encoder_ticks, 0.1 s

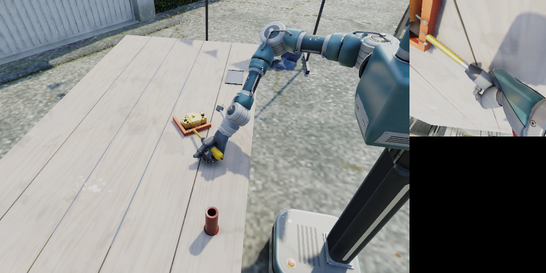R joints 84 31 -124 98 24 -24 -100, 597 16 799, 77 61 -17, -19 -3 -98, 0, tips 10 47 121, 17 51 124, 6 39 72, -10 40 71, -22 38 68. Torso joints 670. Base. Camera 422 677 1538, 15 -71 -69, -98 -20 -1
3000,2404,643,3161,2320,1772,914,0,10,47,121,17,51,124,6,39,72,-10,40,71,-22,38,68,670,0,0,2048

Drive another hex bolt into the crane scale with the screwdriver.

2932,2442,720,3186,2208,1737,944,0,19,73,107,23,25,108,7,40,69,-10,40,67,-21,39,60,670,0,0,2048
